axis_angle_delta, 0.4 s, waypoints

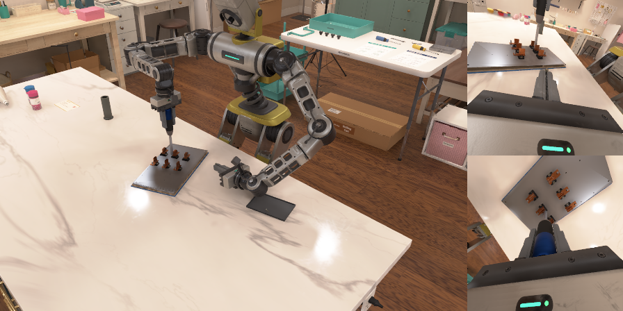R 385 -91 931, 0 2 -100, 100 -5 0, 31. L 360 149 818, -9 -99 -12, -100 9 0, 2. Base. Camera 1246 1035 1683, -62 -56 -54, -67 74 0

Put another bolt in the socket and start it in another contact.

right position: 0.0 0.1 -0.5; rotation: -0.66 0.72 0.22 0.1; gripper: 0.0
left position: 0.0 0.0 0.0; gripper: 0.0
base: 0.0 0.0 0.0
